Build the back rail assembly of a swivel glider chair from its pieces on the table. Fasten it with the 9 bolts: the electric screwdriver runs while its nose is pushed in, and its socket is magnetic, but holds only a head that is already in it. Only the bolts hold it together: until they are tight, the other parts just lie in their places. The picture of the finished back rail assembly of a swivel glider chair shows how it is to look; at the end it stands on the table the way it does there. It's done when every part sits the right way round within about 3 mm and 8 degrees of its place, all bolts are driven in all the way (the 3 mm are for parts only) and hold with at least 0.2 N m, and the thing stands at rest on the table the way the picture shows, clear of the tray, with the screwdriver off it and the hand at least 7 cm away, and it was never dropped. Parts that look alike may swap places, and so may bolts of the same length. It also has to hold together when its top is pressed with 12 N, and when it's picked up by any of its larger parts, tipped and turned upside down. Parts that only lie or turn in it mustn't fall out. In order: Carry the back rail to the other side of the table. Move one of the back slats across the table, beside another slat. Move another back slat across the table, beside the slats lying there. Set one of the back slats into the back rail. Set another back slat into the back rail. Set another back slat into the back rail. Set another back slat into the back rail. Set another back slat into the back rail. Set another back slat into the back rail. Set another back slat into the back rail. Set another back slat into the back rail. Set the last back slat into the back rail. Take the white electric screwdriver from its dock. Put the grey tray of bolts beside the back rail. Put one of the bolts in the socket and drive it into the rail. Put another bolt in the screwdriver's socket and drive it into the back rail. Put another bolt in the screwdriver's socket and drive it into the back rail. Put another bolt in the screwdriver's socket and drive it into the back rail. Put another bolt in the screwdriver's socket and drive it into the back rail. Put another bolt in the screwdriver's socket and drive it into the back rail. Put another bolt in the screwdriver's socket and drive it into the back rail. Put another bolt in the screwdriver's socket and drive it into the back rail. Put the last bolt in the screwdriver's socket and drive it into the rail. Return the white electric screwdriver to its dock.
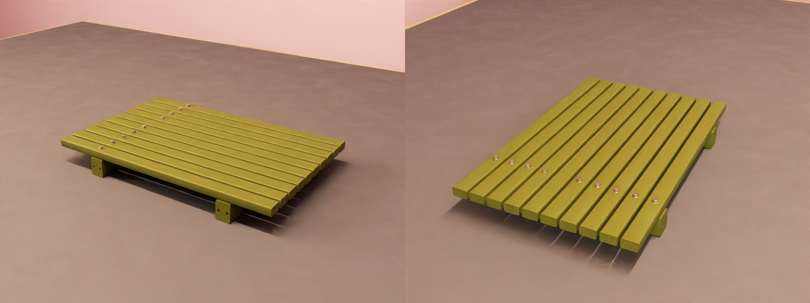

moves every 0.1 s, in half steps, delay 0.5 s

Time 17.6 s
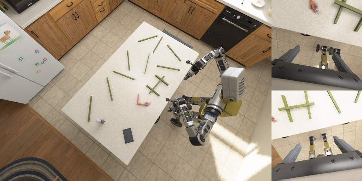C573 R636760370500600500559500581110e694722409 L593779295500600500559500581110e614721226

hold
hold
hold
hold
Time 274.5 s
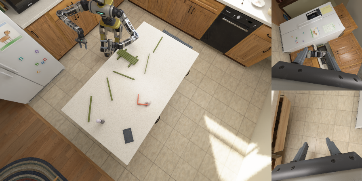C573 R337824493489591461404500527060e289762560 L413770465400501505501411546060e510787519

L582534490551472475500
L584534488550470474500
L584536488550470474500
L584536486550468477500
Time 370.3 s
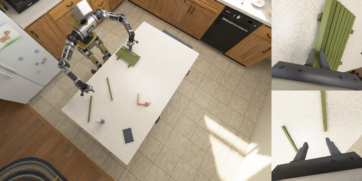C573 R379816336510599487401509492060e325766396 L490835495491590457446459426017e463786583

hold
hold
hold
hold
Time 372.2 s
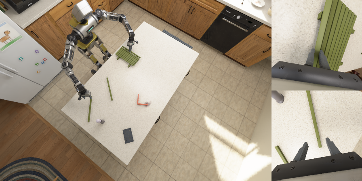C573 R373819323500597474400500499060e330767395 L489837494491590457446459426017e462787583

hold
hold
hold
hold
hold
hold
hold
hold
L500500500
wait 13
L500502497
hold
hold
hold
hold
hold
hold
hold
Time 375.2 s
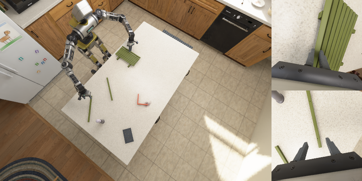C573 R373819323500597474400500499060e330767395 L489837494491590457446459426017e462787583

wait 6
L500502500500500500515
L500502500500500500510
hold
hold
hold
hold
L500492503500500500533
L501474510500500497500
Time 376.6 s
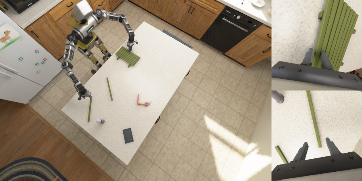C573 R373819323500597474400500499060e330767395 L489837494491590457446459426027e462787583

L500462514504500487500
L491464514513498473500
L486470508518496463500
L486474505516496462500
L489478503513496468500
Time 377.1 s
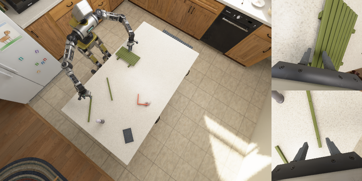C573 R373819323500597474400500499060e330767395 L489836495491590457446459426053e462787583

L491482503513496473500e507488490
L494486503510498479500
L494488503507500485500
L496492501504500490500
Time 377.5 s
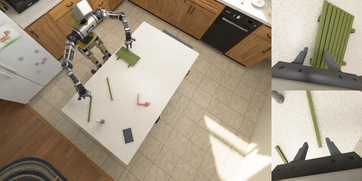C573 R373819323500597474400500499060e330767395 L487828497511593466441479422060e463783586

hold
L499500499
L499500499500500500500
hold
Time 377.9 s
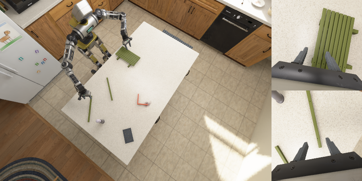C573 R373819323500597474400500499060e330767395 L485824498531592475440498420060e465781584

hold
hold
hold
hold
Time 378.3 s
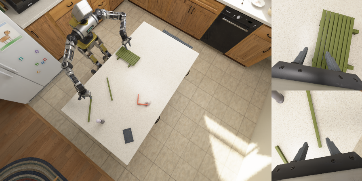C573 R373819323500597474400500499060e330767395 L485824498533591476440500420060e465781583

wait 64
R501508501500500500476
R501532507
R500556514
R498572521e484516504
R500574523500502500500
R498564516
R498554507 L500502500
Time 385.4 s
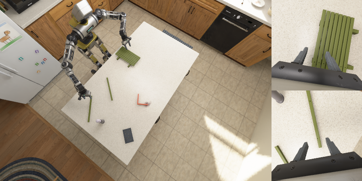C573 R373819323500597474400500499060e330767395 L485824498533591476440500420060e465781583

R501540501
R503526500
R500512500
hold
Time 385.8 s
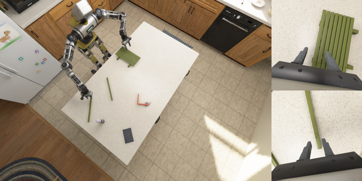C573 R373833327500597474400500500036e328770396 L485824498533591476440500420060e465780583

hold
R500500500500500500464
hold
hold
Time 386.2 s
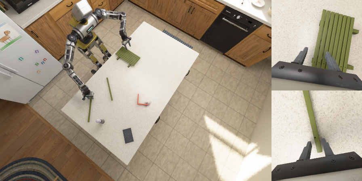C573 R373843328500597474400500500036e329774397 L485824498533591476440500420060e465780583

hold
hold
hold
hold
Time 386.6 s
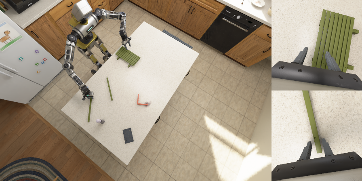C573 R373843328500597474400500500017e329774397 L485824498533591476440500420060e465780583

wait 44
R500496500
R500468500
R499436501500498500500
R507426510501486499500
R524438522504472496500
R539458535507456493500
R547472546510444490500
R553482555513440490500
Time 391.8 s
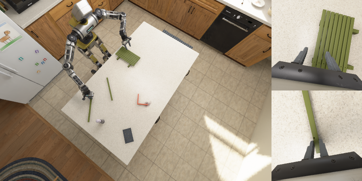C573 R373838328500597475400500500017e327772397 L485824498533591476440500420060e465780583

R556488557513440490500
R556492557510438490500e509498497
R553496557510438490500
R552496556510440487500
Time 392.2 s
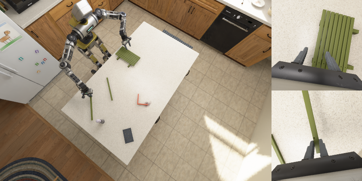C573 R378827333508597478402503479017e324769397 L485824498533591476440500420060e465780583

R552498556507440485500
R552496556502442479500
R556490555498444472500
R554488550496446470500
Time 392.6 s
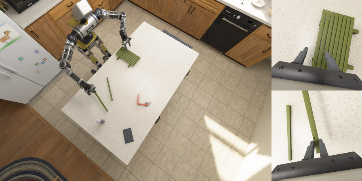C573 R390824345522598495423514438017e324768396 L485824498533591476440500420060e465780583

R554486550496446470500
R553486557495444469500
R551484559495444469500e513508499
R551486559495446469500
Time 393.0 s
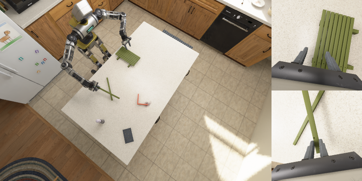C573 R403823359534593513466525410017e327771396 L485824498533591476440500420060e465781583

R554486556496446467500
R553488555492452463500
R553488552486458457500 L500500500499500501484
R554486553484460455500 L494496491494504514500
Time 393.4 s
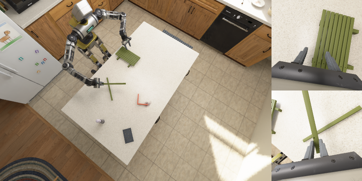C573 R413821370545586526506526404017e329773397 L485824498533591476440500420060e465781583

R556484555484462452500 L489490480485510531500
R556484555485462450500 L486486472477516542500
R552484553484462452500 L485482467474518548500
R549484553484462452500 L484478466471518550500
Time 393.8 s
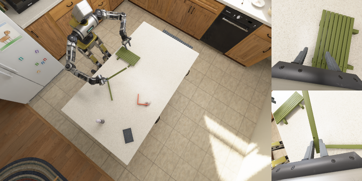C573 R424818382552575542549514414017e334777397 L485824498533591476440500420060e465781583

R547484552484464452500e537524515 L482476464468518550500
R550484552482468450500 L482476464468518550500
R553484555480474447500 L483474469468518550500
R550486554478480446500 L483472471467518549500
